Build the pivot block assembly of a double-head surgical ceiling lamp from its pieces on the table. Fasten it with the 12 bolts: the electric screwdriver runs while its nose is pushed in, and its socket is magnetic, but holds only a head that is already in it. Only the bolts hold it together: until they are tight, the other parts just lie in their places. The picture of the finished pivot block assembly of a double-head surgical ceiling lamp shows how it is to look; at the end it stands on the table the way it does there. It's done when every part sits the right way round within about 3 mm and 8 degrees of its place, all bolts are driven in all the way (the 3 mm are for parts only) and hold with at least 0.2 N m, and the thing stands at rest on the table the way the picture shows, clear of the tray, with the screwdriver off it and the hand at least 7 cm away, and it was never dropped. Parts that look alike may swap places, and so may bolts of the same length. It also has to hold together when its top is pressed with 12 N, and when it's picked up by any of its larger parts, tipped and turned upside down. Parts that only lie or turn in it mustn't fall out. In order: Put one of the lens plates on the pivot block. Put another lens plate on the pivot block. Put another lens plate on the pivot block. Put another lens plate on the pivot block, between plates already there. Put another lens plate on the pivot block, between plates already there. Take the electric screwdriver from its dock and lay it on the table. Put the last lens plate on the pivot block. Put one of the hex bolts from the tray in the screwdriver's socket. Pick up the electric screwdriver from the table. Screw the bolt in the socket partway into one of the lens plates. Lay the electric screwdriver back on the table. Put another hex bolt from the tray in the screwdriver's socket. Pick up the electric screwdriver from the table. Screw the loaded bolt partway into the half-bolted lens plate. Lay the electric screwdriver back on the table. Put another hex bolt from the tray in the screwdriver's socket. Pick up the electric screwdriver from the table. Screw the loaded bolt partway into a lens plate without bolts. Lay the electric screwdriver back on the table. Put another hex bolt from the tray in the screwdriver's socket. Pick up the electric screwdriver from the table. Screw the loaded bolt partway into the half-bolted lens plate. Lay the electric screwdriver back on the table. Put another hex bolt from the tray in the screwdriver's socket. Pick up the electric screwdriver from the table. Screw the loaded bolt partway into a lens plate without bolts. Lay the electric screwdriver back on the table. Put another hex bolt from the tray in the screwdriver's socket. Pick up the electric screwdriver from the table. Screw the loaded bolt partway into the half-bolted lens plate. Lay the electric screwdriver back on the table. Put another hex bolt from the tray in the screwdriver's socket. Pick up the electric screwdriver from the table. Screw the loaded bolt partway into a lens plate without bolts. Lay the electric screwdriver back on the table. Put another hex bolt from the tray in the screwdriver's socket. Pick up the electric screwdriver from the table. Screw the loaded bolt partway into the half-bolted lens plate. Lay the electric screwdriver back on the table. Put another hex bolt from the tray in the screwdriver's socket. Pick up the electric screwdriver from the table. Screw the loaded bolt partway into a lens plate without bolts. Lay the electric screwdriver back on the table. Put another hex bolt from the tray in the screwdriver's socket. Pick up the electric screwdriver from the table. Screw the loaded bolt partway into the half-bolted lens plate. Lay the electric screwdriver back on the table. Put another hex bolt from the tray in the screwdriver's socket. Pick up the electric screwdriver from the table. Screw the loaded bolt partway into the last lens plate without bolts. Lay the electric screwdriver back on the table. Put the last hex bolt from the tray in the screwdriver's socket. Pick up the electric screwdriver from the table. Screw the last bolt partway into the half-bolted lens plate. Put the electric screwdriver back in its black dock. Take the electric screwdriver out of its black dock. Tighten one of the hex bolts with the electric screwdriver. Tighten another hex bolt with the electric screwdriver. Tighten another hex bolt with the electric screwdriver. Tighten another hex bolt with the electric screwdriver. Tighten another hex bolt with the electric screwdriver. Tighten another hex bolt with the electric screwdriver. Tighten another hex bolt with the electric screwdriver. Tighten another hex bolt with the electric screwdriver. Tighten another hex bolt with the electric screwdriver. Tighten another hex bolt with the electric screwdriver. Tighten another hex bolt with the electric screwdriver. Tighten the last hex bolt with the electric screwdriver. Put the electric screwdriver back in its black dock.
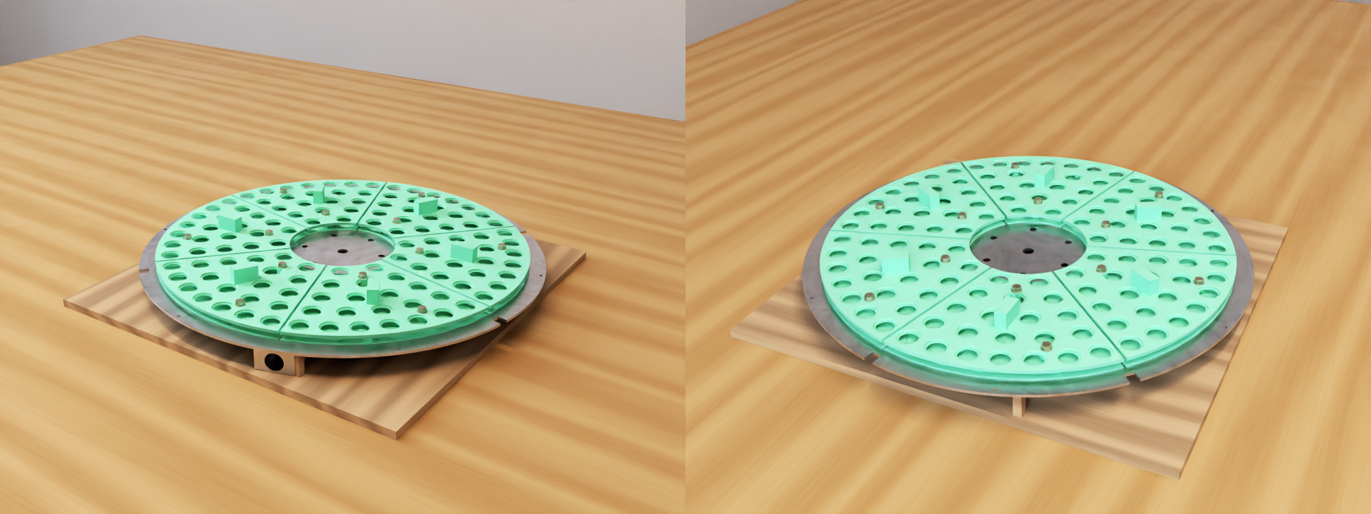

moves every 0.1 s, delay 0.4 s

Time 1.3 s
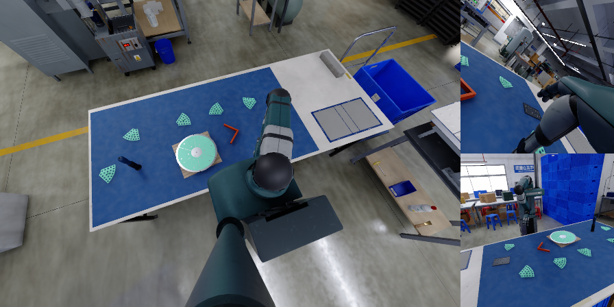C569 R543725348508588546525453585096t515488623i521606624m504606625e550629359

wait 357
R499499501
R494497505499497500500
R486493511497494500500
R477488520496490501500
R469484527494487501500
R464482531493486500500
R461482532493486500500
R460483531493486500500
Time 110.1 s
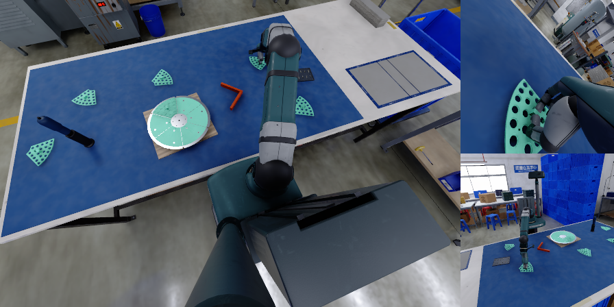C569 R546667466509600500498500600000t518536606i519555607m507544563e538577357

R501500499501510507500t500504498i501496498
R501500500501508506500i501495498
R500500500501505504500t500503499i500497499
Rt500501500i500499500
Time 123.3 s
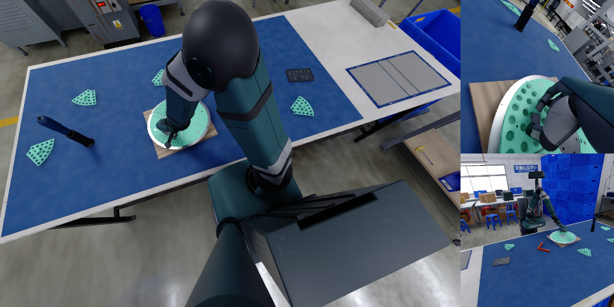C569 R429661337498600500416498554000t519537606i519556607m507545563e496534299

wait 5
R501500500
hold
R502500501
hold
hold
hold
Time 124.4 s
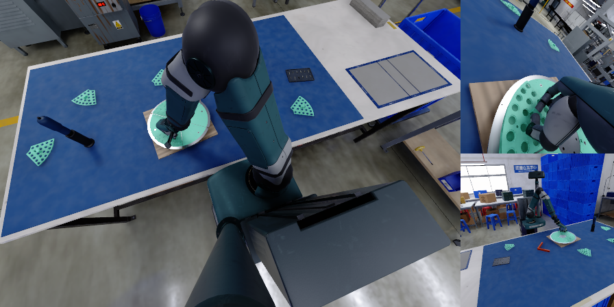C569 R429661337498600501416498554000t519537606i519556607m507545563e496534299

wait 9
R500500499
R501500499500501501500
hold
hold
R500500500
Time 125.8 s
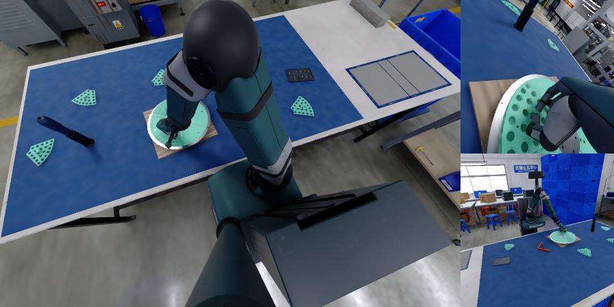C569 R430661337498600501416498554000t519537606i519556607m507545563e497534299

hold
hold
hold
hold
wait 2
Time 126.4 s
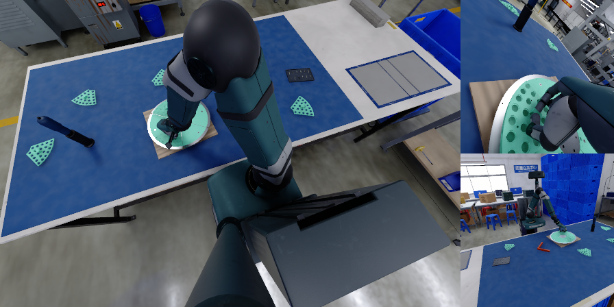C569 R430661337497600500416497554000t518537606i519556607m507545563e497534299

hold
hold
hold
R500500500499501500500
hold
R499499500
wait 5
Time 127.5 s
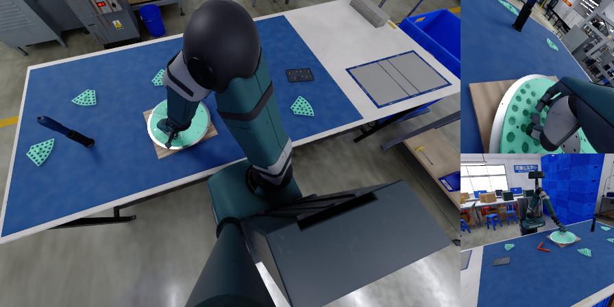C569 R430661336497600500417498555000t518537606i519556607m507545563e497534299

Ri500496498
hold
hold
Rt501504499
Rt500502499i500498499
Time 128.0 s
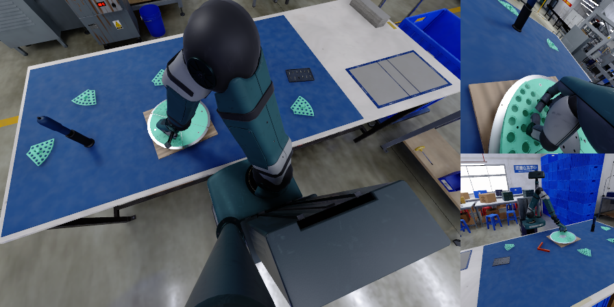C569 R430661336497600500417498555000t518538606i519556607m507545563e497534299

R500501500t500499500i500501500
Rt500498500i500502500
R500500500t500496501i500503500
R500499500
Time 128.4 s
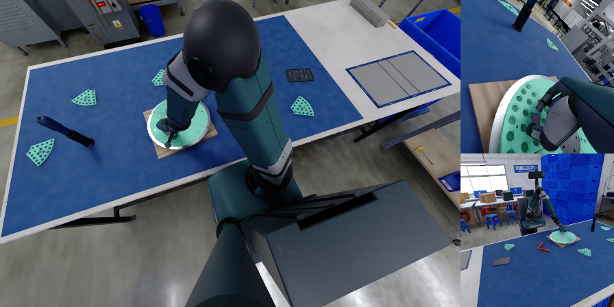C569 R430661336497600500417498555000t518538606i519556607m507545563e497534299

R500498500t500499500i500501500
R500495500t500498499i500503500m500499505
R500492500t500499499i500501500m500499506
R500488500t500495501i499505500m500500506
